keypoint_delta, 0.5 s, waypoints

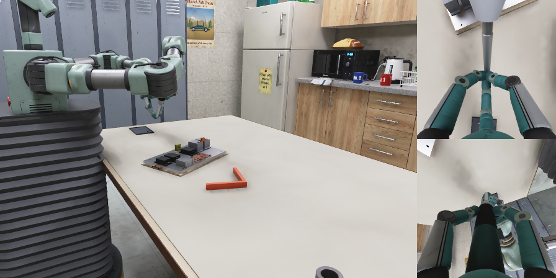R -196 180 1340, -29 81 51, -85 -46 25, 27, tips 0 -23 146, 19 10 146, -18 9 146. L -242 289 1422, 27 90 -35, -50 -19 -85, 0, tips 0 4 146, 4 -2 146, -6 -4 147. Base. Camera 421, 0 27 96, 100 -1 0

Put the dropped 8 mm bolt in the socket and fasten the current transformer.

R500499500487493504512507497t499532481i468480475m534475469 L482529529485496478513506524t500479487i474514478m527516478 B500500500
